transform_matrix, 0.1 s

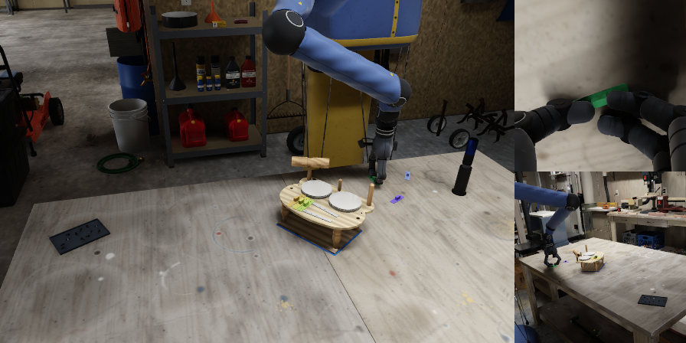R 505 -117 7, 0 0 -100, -94 34 0, 7, tips 0 -18 159, 15 16 160, -15 8 159. Base. Camera 1686 -843 793, -84 20 -50, 23 97 0
matrix: -0.339 -0.941 0.003 0.505 -0.941 0.339 -0.001 -0.117 -0.001 -0.003 -1.000 0.007; gripper: 0.007; thumb: 0.000 -0.018 0.159; index: 0.015 0.016 0.160; middle: -0.015 0.008 0.159
base: 0.000 0.000 0.000

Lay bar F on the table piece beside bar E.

matrix: -0.339 -0.941 0.003 0.505 -0.941 0.339 0.000 -0.118 -0.001 -0.003 -1.000 0.017; gripper: 0.000; thumb: 0.000 -0.015 0.158; index: 0.015 0.012 0.159; middle: -0.015 0.007 0.159
